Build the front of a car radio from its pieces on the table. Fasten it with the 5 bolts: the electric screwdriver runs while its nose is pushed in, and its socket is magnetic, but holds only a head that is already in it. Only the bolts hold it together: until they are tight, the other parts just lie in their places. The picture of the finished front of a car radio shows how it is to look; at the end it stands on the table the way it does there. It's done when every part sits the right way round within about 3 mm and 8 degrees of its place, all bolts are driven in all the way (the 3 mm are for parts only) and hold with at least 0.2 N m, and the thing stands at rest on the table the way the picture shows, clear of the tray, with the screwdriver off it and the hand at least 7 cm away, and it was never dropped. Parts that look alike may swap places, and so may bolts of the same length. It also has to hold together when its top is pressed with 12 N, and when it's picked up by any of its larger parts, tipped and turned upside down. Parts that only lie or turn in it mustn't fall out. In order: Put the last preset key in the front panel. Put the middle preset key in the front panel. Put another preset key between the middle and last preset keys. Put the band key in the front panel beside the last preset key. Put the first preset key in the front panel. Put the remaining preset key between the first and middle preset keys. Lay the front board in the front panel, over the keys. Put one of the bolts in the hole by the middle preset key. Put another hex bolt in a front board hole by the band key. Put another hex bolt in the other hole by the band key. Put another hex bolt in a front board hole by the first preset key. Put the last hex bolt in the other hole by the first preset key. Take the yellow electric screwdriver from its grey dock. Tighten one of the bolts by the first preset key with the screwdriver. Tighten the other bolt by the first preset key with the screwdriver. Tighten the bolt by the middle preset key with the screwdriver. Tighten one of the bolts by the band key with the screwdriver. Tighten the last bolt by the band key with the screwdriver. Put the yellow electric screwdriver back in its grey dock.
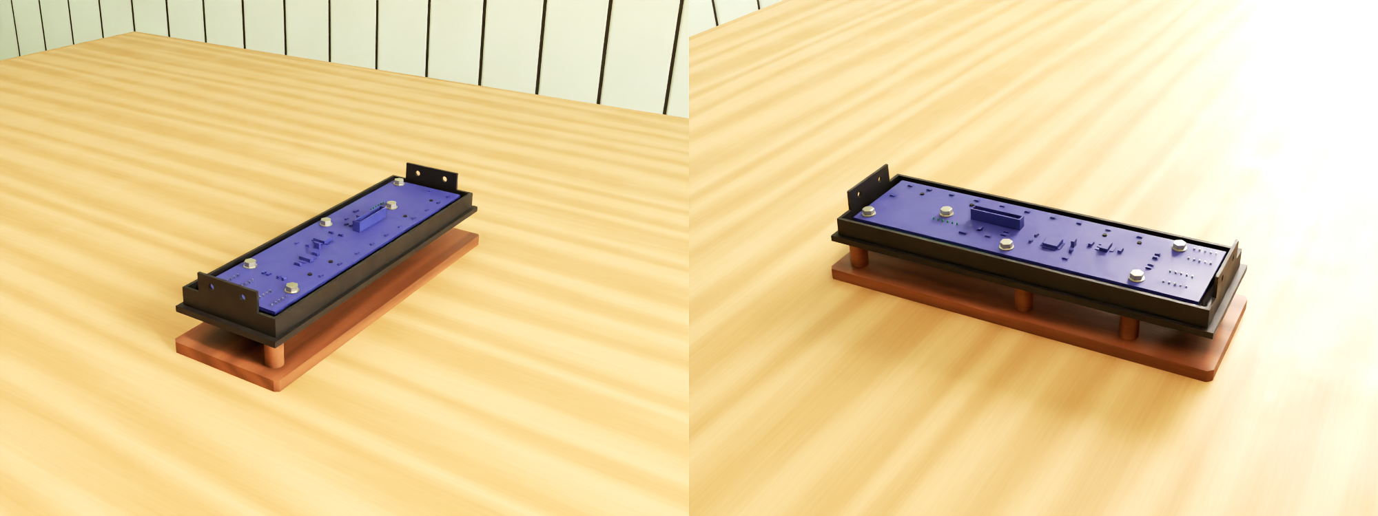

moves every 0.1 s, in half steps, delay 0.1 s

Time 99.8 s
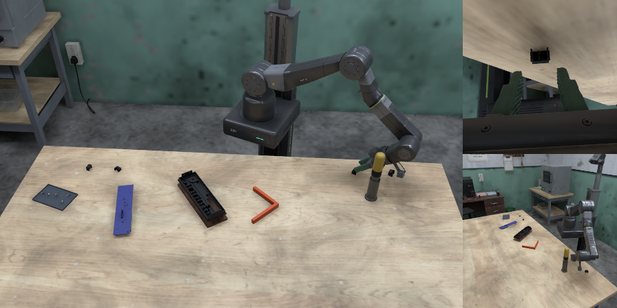C540 R626831627441570540445500417039e613725651

hold
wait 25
R498500501
R498504501
R498510501
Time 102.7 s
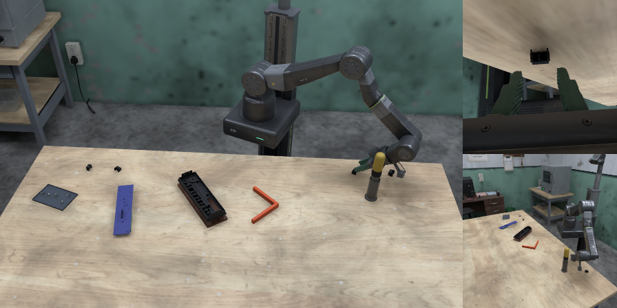C540 R626831627441570540445500417039e613725651

R497514502
R492518503
R491520504
R492518503
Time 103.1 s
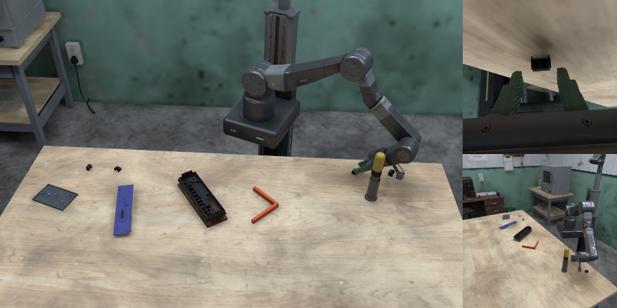C540 R625834628441571540445500417039e614727651

R494512502499500498500
R496506501
R497502500
R497500500500500500461
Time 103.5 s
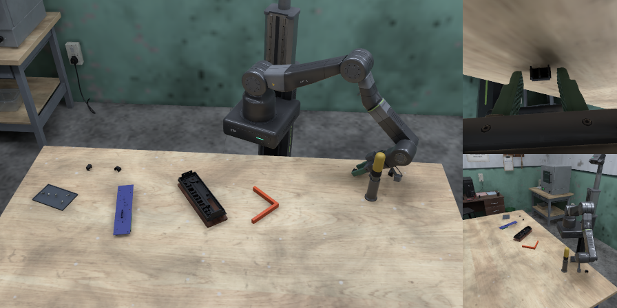C540 R624837628441571539444500417039e614728651

hold
R498498501
hold
hold
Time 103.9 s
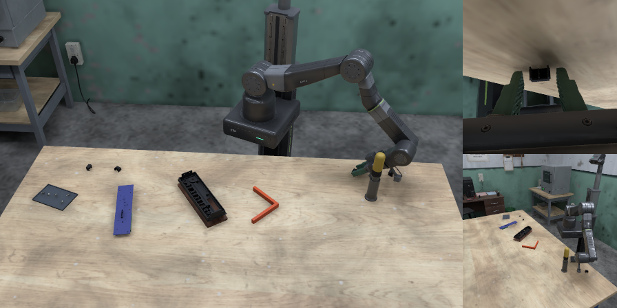C540 R624837628441571539444500417027e614728651

hold
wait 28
R498494501
R497490500
R499482498
